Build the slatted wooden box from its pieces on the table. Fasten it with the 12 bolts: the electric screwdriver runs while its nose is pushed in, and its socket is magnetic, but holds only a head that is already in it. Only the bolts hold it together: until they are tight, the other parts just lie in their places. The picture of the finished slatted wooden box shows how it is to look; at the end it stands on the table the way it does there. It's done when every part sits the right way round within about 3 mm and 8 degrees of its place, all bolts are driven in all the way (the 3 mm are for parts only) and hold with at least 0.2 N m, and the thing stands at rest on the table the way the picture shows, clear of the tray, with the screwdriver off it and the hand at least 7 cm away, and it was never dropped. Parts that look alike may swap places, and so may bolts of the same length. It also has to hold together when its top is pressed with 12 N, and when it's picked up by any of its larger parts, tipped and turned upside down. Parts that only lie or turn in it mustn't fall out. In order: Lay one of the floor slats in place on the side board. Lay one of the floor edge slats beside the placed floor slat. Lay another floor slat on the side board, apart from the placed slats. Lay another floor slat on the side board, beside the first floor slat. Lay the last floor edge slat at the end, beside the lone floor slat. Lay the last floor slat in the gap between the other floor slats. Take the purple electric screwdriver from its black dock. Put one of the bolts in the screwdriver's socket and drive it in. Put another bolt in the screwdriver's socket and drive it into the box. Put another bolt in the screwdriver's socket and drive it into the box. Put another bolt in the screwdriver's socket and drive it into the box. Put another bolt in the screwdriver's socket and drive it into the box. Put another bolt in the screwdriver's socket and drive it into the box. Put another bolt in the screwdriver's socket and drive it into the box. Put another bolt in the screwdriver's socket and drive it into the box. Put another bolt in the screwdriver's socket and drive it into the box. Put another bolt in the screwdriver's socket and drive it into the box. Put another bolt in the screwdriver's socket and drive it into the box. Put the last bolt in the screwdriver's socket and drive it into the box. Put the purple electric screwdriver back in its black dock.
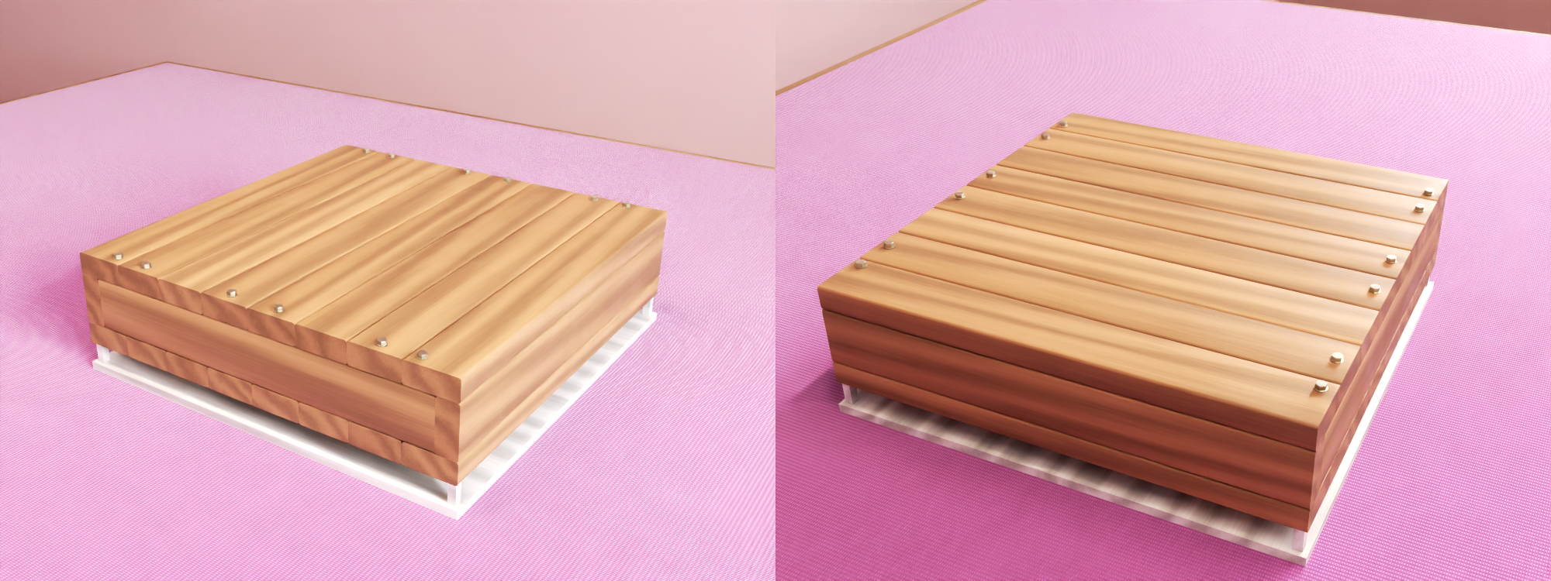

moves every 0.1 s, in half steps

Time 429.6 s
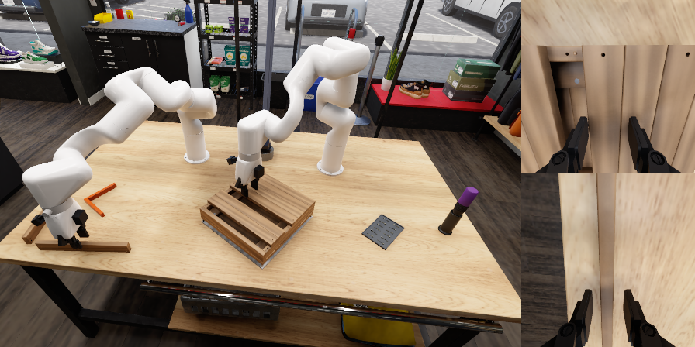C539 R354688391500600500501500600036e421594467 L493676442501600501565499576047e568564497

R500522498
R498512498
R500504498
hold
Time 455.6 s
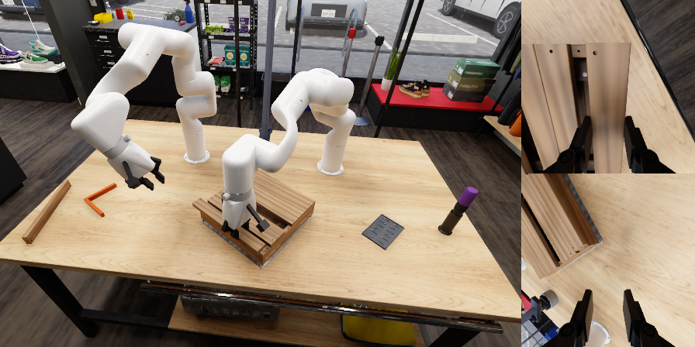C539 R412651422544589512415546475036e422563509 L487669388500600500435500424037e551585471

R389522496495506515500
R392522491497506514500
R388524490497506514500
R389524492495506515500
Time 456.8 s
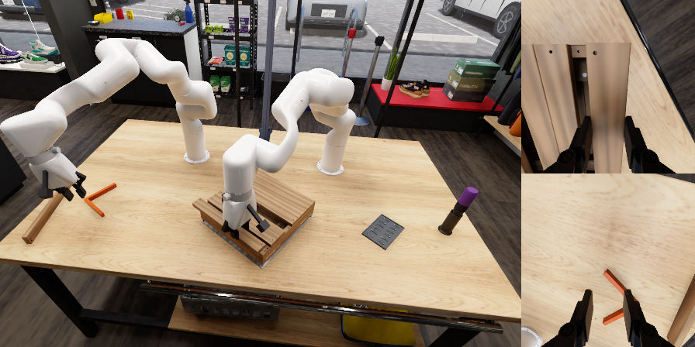C539 R343665419517598503403518484036e413576484 L487669388500600500435500424037e551585471

R389518496497506514500
R387516496497506514500e456546464
R389518497497506514500
R393518497497506514500
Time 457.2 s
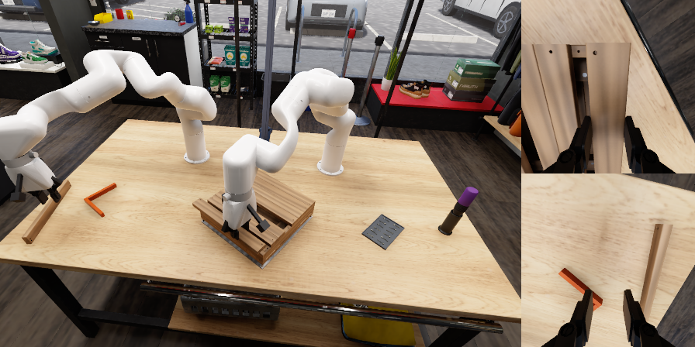C539 R323668418509600501401509488036e404586477 L487669388500600500435500424037e551585471

R397514499497506512500
R413516497497504510500
R435512497497502508500
R460504498499502506500
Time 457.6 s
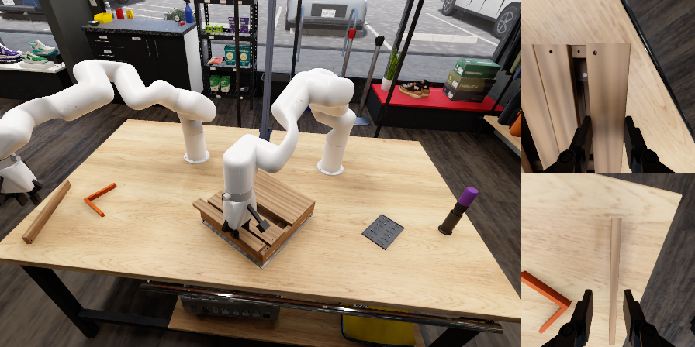C539 R303671418501600500400501491036e393595475 L487669388500600500435500424037e551585471

R480500500498502504500
R494500497
hold
R500500500
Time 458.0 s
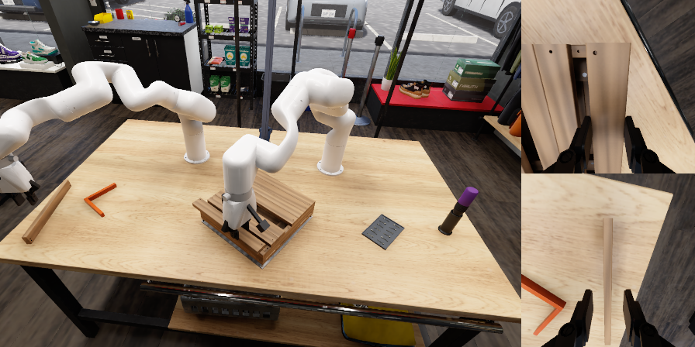C539 R301671418500600499400500492036e392596475 L487669388500600500435500424037e551585471

hold
hold
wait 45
L500500502
L505502506
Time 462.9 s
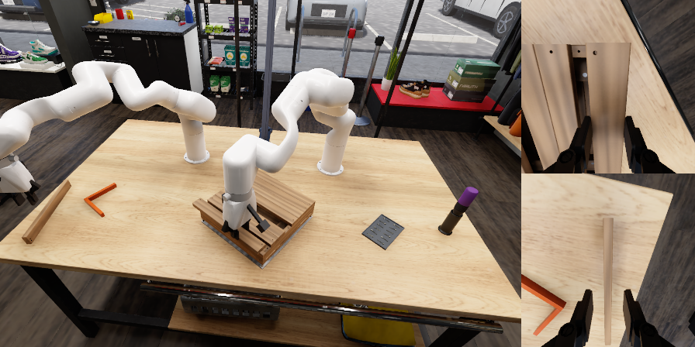C539 R302671418500600499400500492036e392596475 L487669388500600500435500424037e551585471

L509504511
L514508517
L516514520
L514522519
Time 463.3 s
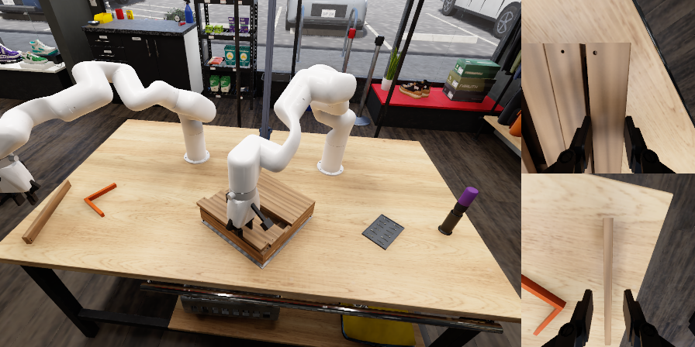C539 R302671418500600499400500492036e392596475 L490672391500600500435500424037e553582473

L509522511
L505518508
L503512506
hold
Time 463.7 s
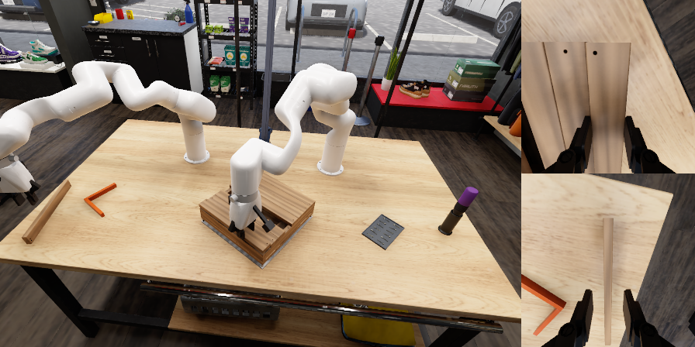C539 R302671418500600499400500492036e392596475 L491675393500600500435500424037e553581474

L500502502
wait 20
L502498500
hold
hold
hold
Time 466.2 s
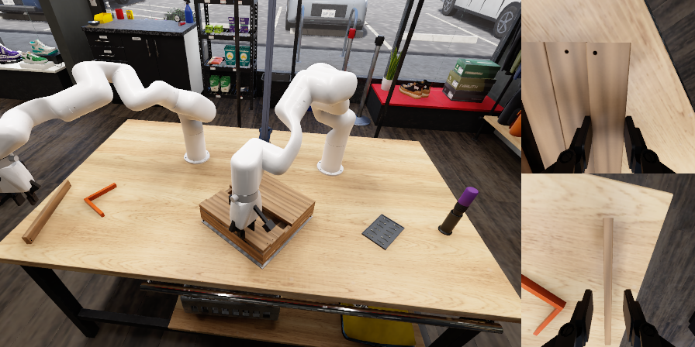C539 R302671418500600499400500492036e392596475 L492675393500600500435500424037e554581474

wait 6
L500500500500500500515
L500500500500500500509
hold
hold
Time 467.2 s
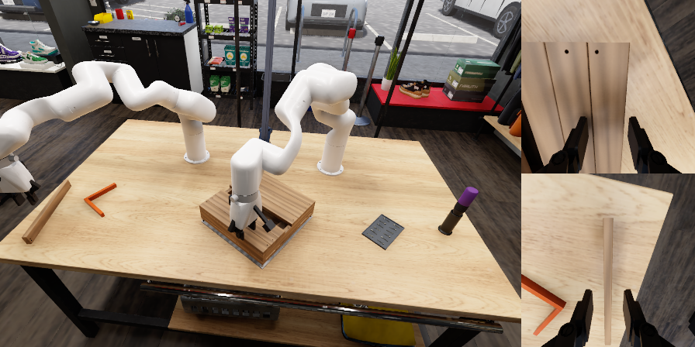C539 R302671418500600499400500492036e392596475 L492675393500600500435500424046e553581474

hold
hold
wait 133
R499510510
R497522524
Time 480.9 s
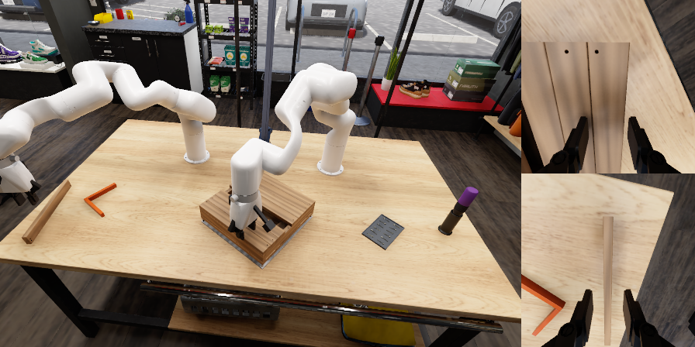C539 R301672419500600499400500492036e392596475 L492675393500600500435500424046e553581474

R495542547
R492556559e512492499
R492564559
R495564547
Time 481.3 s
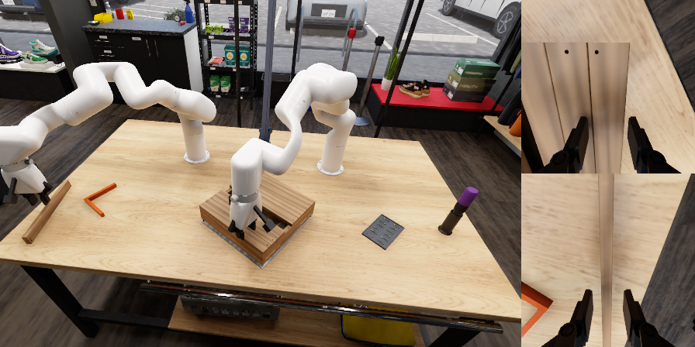C539 R300682429500600499400500492036e394594475 L492675393500600500435500424046e554581474

R497550524
R501544510
R504534500
R500520500
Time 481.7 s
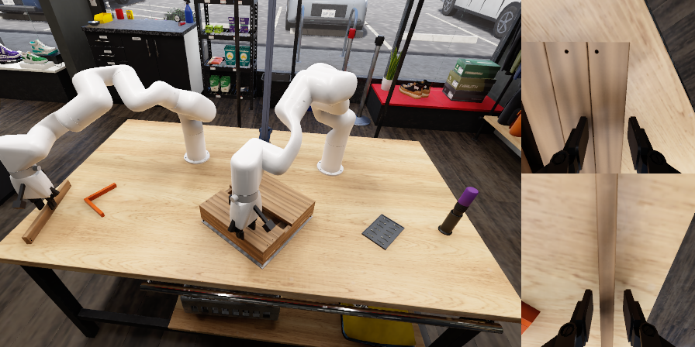C539 R300692432500600499400500492036e393596474 L492675393500600500435500424046e553581474

R500508500
R502506502
hold
hold
R498498500500500500464
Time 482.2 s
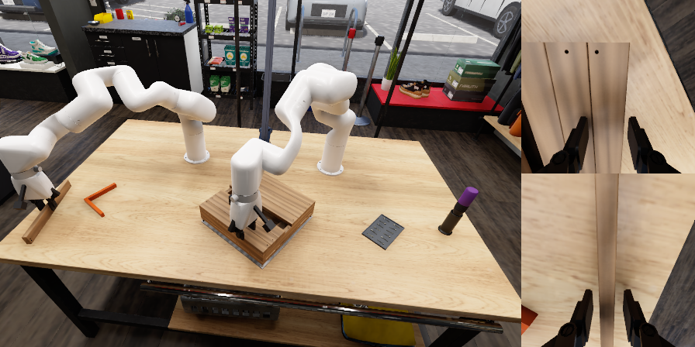C539 R300693433500600499400500492036e393596474 L492675393500600500435500424046e554581474

hold
hold
hold
hold
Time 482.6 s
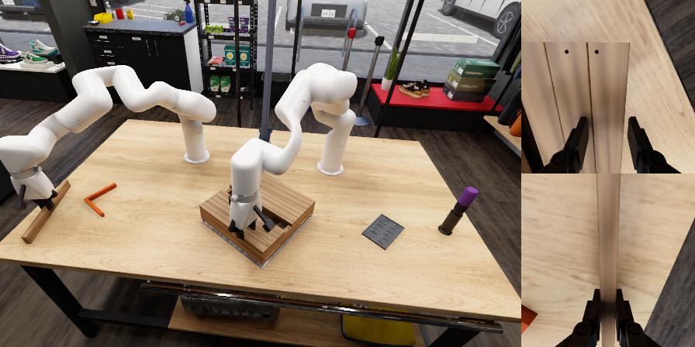C539 R300693433500600499400500492016e393597474 L492675393500600500435500424046e554581474

hold
hold
hold
hold
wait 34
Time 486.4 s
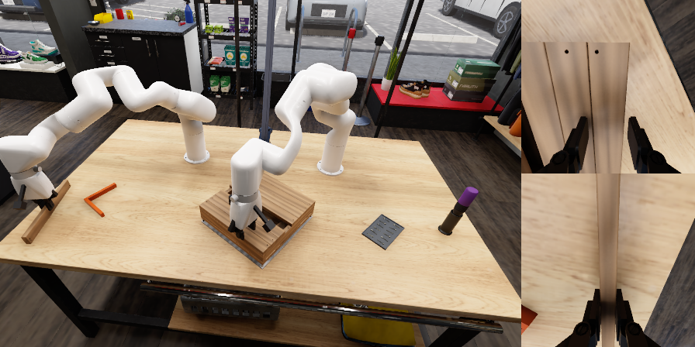C539 R300693433500600499400500492015e393597474 L492675393500600500435500424046e554581474

R502492500
R502480502
R502462500500502500500
R506452501500504498500
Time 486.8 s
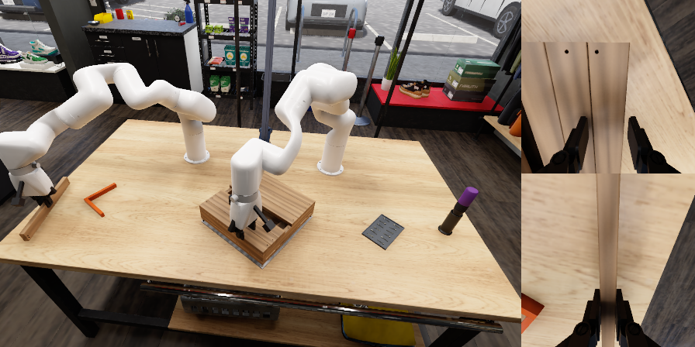C539 R300688433500600499400500493015e393595475 L492675393500600500435500424046e554581474

R524448496500510496500
R542448496501522492500
R566458493499534488500
R584466493498544484500e547462511
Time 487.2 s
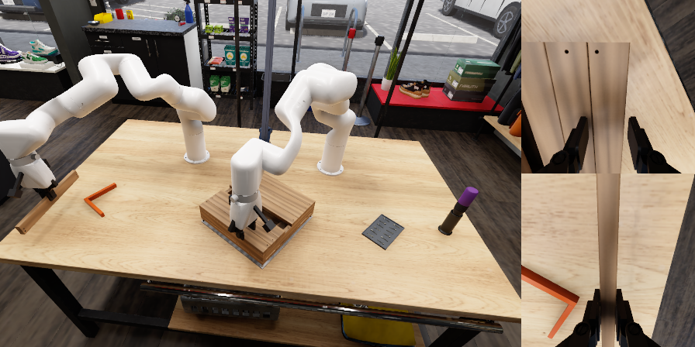C539 R311678432506600497401506511015e399588477 L492675393500600500435500424046e553581474

R600476492500550482500
R610480491502552480500
R616478490502556480500
R616480492506554479500
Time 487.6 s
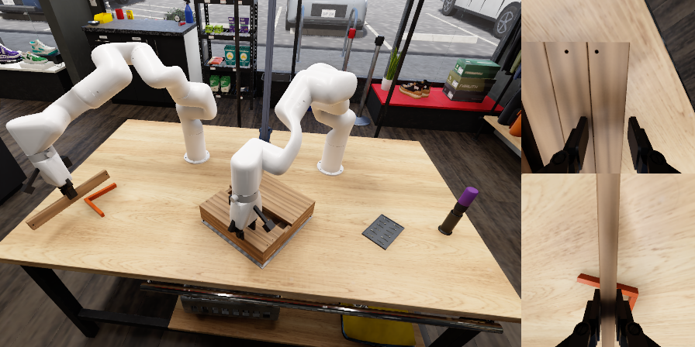C539 R334673430518598493414519548015e410579482 L492675393500600500435500424046e553581474

R612480492508552479500e549468529
R610478493512552477500
R612474490514552476500
R614474490516550478500
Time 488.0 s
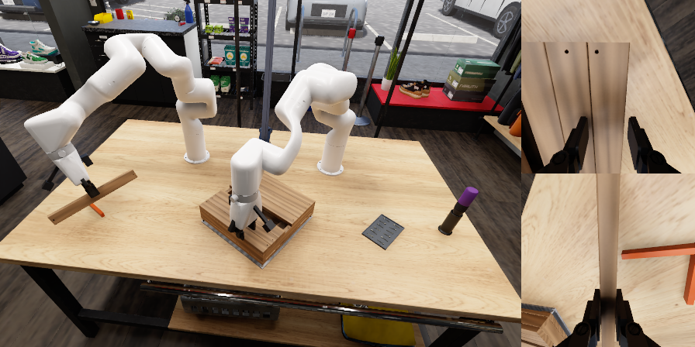C539 R357669428530595492442525578015e419572489 L492675393500600500435500424046e553581474

R615476488518548480500
R614478490522546478500e528478537
R612476492524546477500
R610474495526546479500 L500498500
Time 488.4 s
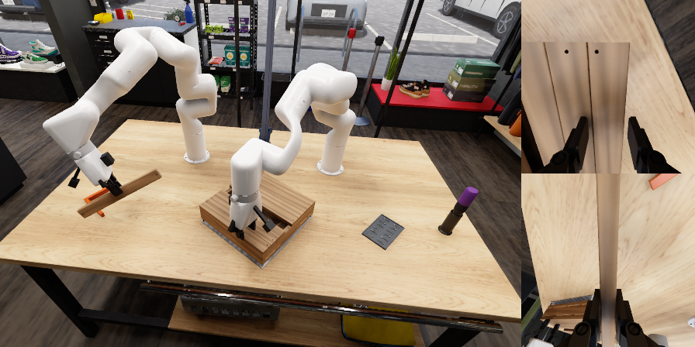C539 R380664426541591493476518595015e425567498 L492675393500600500435500424046e553581474

R608476497528544483500 L502492500
R610480497530540483500 L502484500
R614480492531540485500 L502470500
R610476491533540485500e505492528 L504458502498502502510
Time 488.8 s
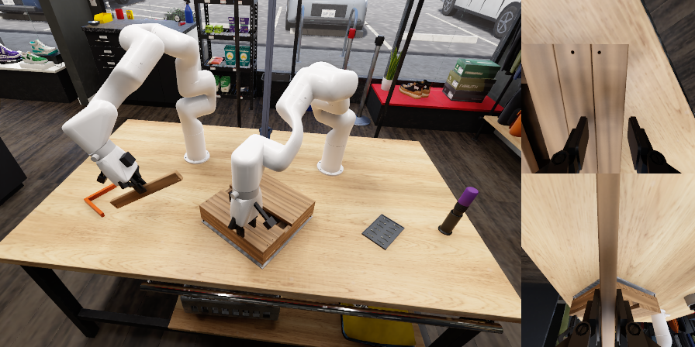C539 R401660425549587498503501600015e425563507 L492672393500600500435500424046e554580474

R608476493535540486500 L513444511495506507500
R606476497537538488500 L522436522489510511500
R606476495537536490500 L536434536482514518500
R610476495539534492500 L547432547474518525500
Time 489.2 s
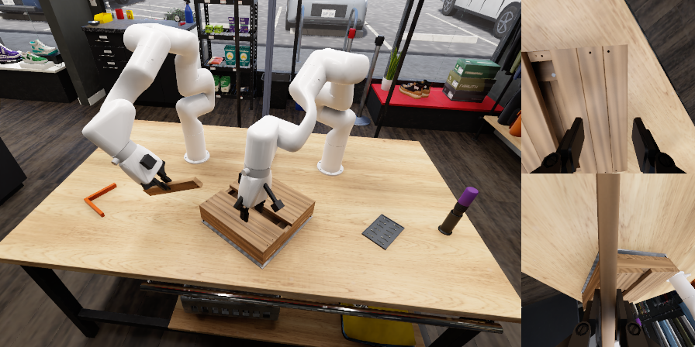C539 R423655424557582505530474592015e426562512 L496659397492599492431489429056e563570484

R612474490542534496500 L558432552471522529500
R613474488542534498500 L557434560471526533500
R614476490542532500500e539508484 L555432565473526535500
R608478493542532502500 L555434565475524535500
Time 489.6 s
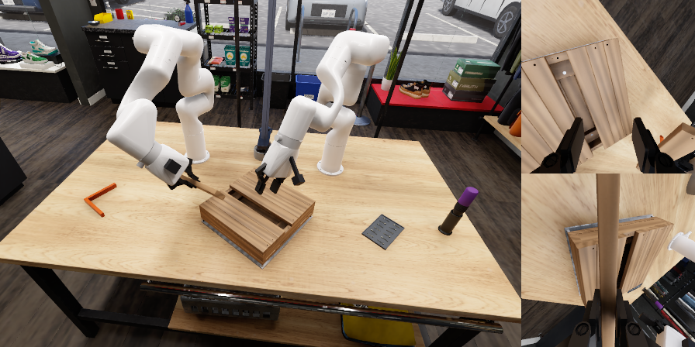C539 R450650422561577516551445566015e431563510 L509643411463589475426455450056e585560507

R608478493542530502500 L553436561478524537500e608506593
R612480492543528504500 L548446555481524534500
R610484499539524504500 L535464543485520530500
R597490506530518503500 L513488529490514521500
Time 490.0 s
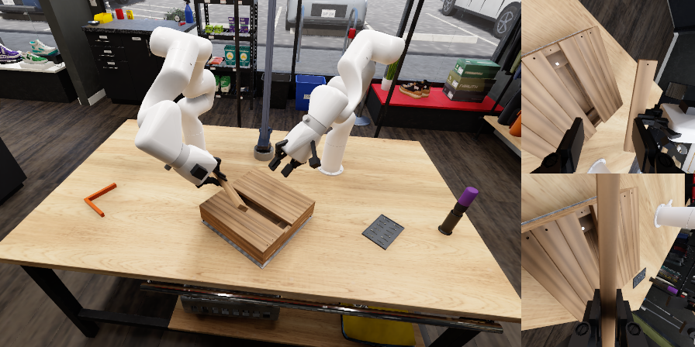C539 R470646421563574525562433540015e440566506 L517633420442576471432435467056e605563523

R592498514520514500500 L493512511495508515500
R589504523510508499500 L475526495497506508500
R573508527504504500500 L471534491
R561506524 L477524488500500500500
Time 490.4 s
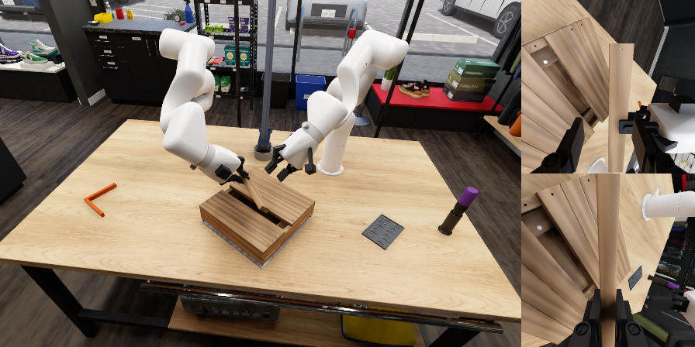C539 R490647426564571529565430529015e442566507 L513638420435571472435429472056e607563518

R538504518 L485514493
R521502512 L492508497
R506498503
hold
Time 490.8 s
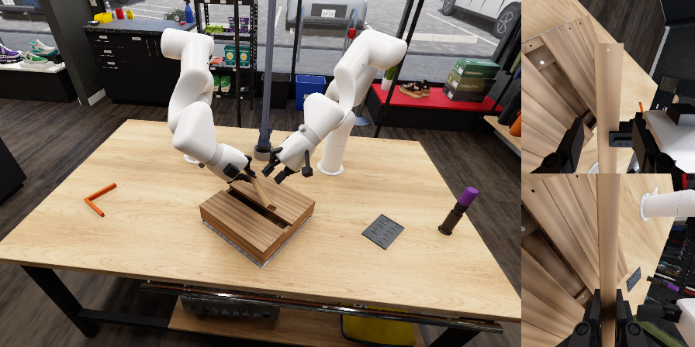C539 R494647428564571528565430529015e442565509 L512639420436571472435430471056e605562515

hold
hold
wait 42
L496504498
L492510497
